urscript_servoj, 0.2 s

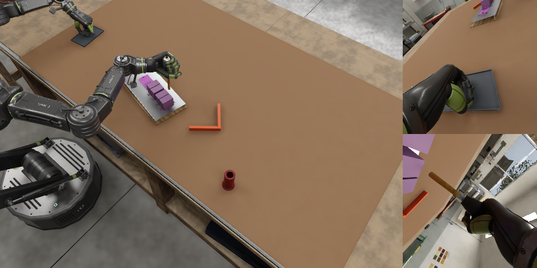R joints 80 69 -88 97 0 -70 3, 574 -562 969, 18 -98 -8, 98 19 -10, 0, tips 35 63 103, 20 36 70, 5 35 70, -9 31 64, -22 31 61. L joints 67 25 -63 47 102 -70 -50, 601 137 758, -17 -13 -98, -43 90 -5, 0, tips 18 -39 105, 19 -52 108, 7 -43 66, -10 -40 59, -21 -40 53. Torso joints 310. Base. Camera -36 -1171 1863, 42 35 -84, 64 -77 0
servoj([1.3944, 1.2079, -1.5300, 1.6930, 0.0021, -1.2169, 0.0494]) # right
rq_move(255) # right
set_thumb([0.035, 0.063, 0.103]) # right
set_index([0.020, 0.036, 0.070]) # right
set_middle([0.005, 0.035, 0.070]) # right
set_ring([-0.009, 0.031, 0.064]) # right
set_little([-0.022, 0.031, 0.061]) # right
servoj([1.1763, 0.4342, -1.1052, 0.8212, 1.7779, -1.2137, -0.8813]) # left
rq_move(255) # left
set_thumb([0.018, -0.039, 0.105]) # left
set_index([0.019, -0.052, 0.108]) # left
set_middle([0.007, -0.043, 0.066]) # left
set_ring([-0.010, -0.040, 0.059]) # left
set_little([-0.021, -0.040, 0.053]) # left
set_torso([0.310])
set_base([0.000, 0.000, 0.0000])

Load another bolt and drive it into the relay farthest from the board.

servoj([1.4046, 1.1972, -1.5044, 1.7240, 0.0605, -1.2423, 0.0496]) # right
set_thumb([0.034, 0.065, 0.101]) # right
set_index([0.020, 0.044, 0.056]) # right
set_middle([0.005, 0.043, 0.059]) # right
set_ring([-0.010, 0.042, 0.055]) # right
set_little([-0.021, 0.041, 0.051]) # right
servoj([1.1767, 0.4473, -1.1048, 0.8498, 1.7725, -1.2102, -0.8545]) # left
set_thumb([0.019, -0.043, 0.104]) # left
set_index([0.020, -0.049, 0.105]) # left
set_middle([0.007, -0.043, 0.064]) # left
set_ring([-0.010, -0.041, 0.057]) # left
set_little([-0.021, -0.041, 0.051]) # left
set_base([0.000, 0.000, -0.0001])
